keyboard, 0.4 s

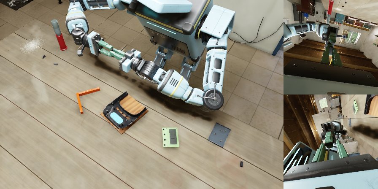R -158 796 859, 83 -2 -56, 2 100 -1, 38. L -139 791 844, -82 -1 57, -57 -1 -82, 11. Base. Camera 1062, -1 80 60, 100 1 0

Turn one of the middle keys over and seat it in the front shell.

R> d1 r3 s3 j1 L> x2
